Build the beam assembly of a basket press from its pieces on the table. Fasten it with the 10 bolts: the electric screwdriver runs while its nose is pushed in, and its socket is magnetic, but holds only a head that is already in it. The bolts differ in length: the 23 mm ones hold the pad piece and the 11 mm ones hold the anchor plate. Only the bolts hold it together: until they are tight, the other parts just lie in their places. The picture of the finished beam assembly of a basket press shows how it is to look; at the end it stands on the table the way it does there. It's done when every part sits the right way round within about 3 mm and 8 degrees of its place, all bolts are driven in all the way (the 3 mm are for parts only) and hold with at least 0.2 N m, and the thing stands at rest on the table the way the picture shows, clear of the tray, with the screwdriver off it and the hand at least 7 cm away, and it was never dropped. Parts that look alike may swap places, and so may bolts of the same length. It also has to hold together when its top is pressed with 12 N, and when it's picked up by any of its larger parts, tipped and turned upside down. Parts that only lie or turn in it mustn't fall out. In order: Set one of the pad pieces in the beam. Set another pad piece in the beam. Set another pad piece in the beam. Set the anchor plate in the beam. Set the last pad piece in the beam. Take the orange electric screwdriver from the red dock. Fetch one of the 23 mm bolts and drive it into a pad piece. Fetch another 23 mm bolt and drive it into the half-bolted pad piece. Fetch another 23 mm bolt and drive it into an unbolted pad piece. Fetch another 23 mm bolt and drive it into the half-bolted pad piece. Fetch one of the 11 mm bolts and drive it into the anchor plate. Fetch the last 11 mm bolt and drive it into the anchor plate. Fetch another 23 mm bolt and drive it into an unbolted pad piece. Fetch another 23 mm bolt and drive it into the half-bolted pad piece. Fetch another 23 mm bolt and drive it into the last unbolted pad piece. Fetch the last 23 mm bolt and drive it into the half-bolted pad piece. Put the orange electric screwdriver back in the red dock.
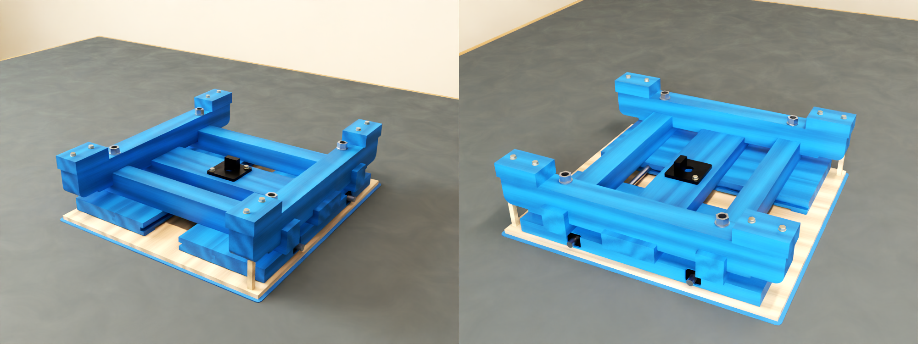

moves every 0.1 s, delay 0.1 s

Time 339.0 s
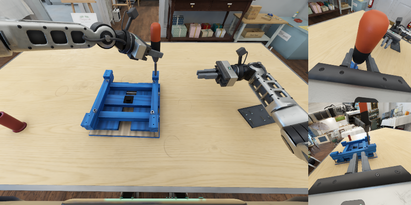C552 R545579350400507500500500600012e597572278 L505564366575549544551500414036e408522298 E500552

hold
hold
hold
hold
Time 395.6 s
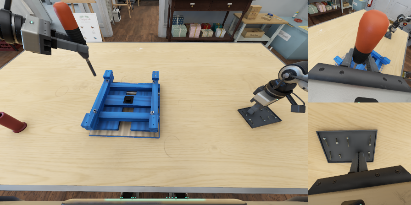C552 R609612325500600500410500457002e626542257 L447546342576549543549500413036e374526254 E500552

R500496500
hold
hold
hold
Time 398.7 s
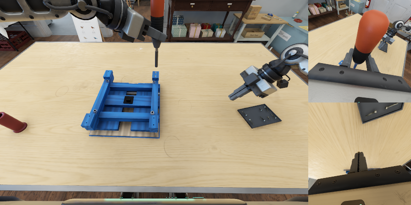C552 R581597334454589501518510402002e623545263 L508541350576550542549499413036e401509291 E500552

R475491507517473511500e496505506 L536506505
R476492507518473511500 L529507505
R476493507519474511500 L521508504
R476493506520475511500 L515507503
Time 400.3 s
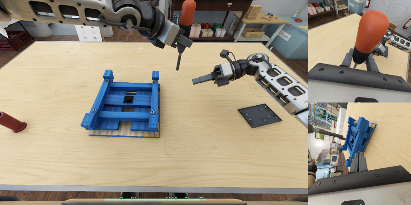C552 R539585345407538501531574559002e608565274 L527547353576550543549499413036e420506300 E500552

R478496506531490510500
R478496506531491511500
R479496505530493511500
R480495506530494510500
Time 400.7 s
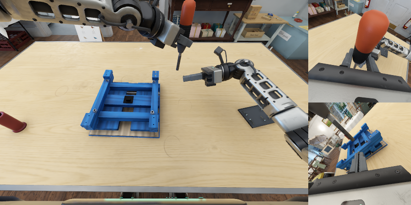C552 R529583347402521501510542590002e599573276 L527547353576550543549499413036e420506300 E500552

R483497505526496508500
R485498504521497507500
R489498503515498505500
R493498502510499503500
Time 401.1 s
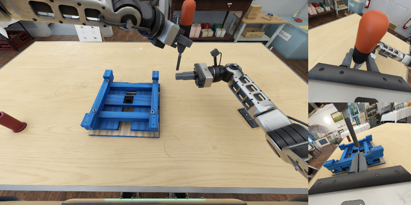C552 R522582349400508500501507600002e591577278 L527547353576550543549499413036e420506300 E500552

R497499501506500502500
R499500500
hold
hold
hold
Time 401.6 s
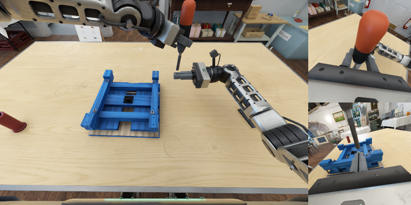C552 R520581350400506500500500600002e588579279 L527547353576550543549499413036e420506300 E500552

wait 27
L498500499
L497503498
L496506498
L495507499
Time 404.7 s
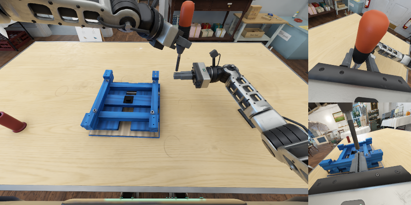C552 R520581350400506500500500600002e589579279 L526548352576549543549499413036e419507300 E500552

L496506499
R500499500
L500501500
L500500501
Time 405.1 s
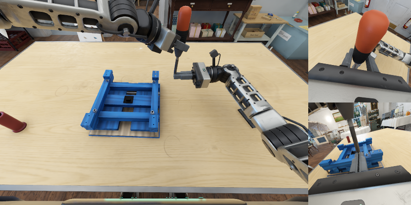C552 R520581350400506500500500600002e589579279 L525550352576549543549499413036e418508300 E500552

L499500500
hold
L499500499
L500500498
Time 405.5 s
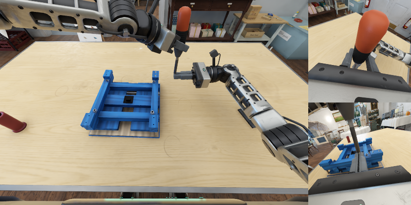C552 R520581350400506500500500600002e589578279 L524551352576549543549499413036e418509300 E500552

L501500498
hold
L502500499
L501500500
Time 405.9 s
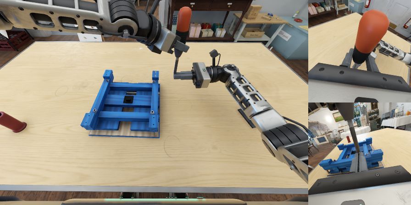C552 R520581350400506500500500600002e589578279 L525551352576549543549500413036e418509300 E500552

L501500501
L500500502
L500501501
L500501500
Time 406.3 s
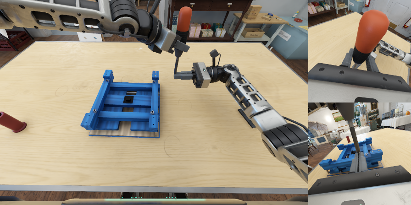C552 R521581350400506501501500600002e589578279 L525551352576550542549499413036e419509300 E500552

L500502499e501499500
L500504500
hold
hold
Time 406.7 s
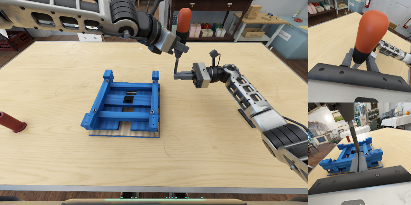C552 R521582350400507501501500600002e589578279 L525551352576550543549500413036e419508300 E500552

hold
hold
hold
L499500499
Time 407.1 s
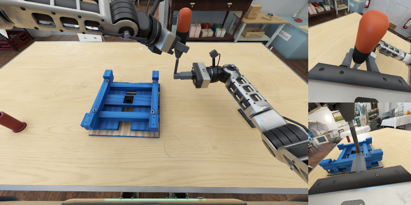C552 R520581350400506500500500600000e589578279 L525551352576549543549500413036e419508300 E500552

L499499499
hold
hold
hold
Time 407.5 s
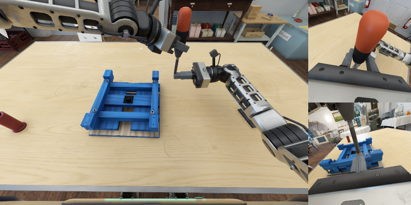C552 R520581350400506500500500600000e589578279 L525551352576549543549500413036e418508300 E500552

hold
hold
hold
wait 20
L500499500
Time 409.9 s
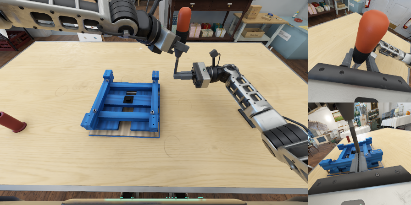C552 R520581350400506500500500600002e589578279 L525551352576549543549499413036e418508300 E500552

L500497499
L501493500
L503489500
R500502499 L505488501
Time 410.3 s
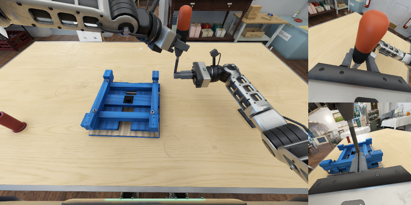C552 R520580350400506500500500600002e589578279 L525549352576550543549499413036e419507300 E500552

L505490501
R500502500500499500500 L503493500
R500502500500499501500
R500501500500500501500 L500498500
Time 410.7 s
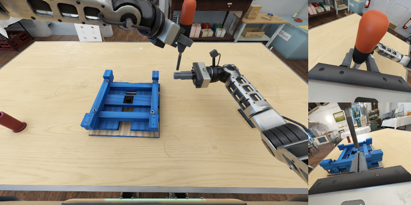C552 R520581350400505500500500600002e588578279 L527546352576550543549499413036e420506300 E500552

hold
hold
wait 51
L498502500
L496505499
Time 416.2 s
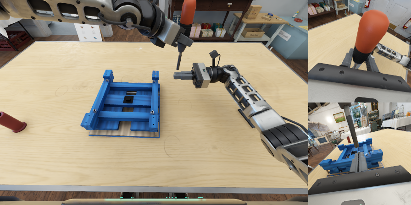C552 R521581350400505500500500600002e588579279 L527546353576550543549499413036e420506300 E500552

L495508499
L496509499
L498507499
R500499499 L499504500
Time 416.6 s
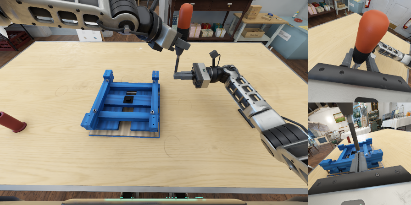C552 R521581350400505500500500600002e588579279 L525550352576549543549499413036e419508300 E500552

hold
L499500501
L498500500
hold
